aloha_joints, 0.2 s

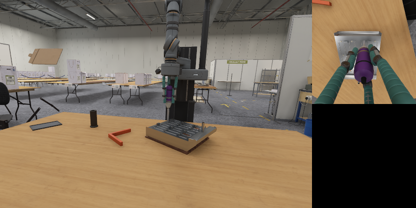R joints 26 -30 32 135 -6 14 -100, 470 -53 949, 1 -1 -100, -98 -20 -1, 36. Torso joints 863. Base. Camera 1294 29 1086, -97 -18 -19, -19 98 2
[0.450, -0.516, 0.566, 2.359, -0.101, 0.242, -1.737, 0.28, 0.863, 0.000, 0.000, 0.000]

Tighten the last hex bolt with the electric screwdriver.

[0.451, -0.515, 0.576, 2.357, -0.099, 0.235, -1.738, 0.00, 0.863, 0.000, 0.000, 0.000]
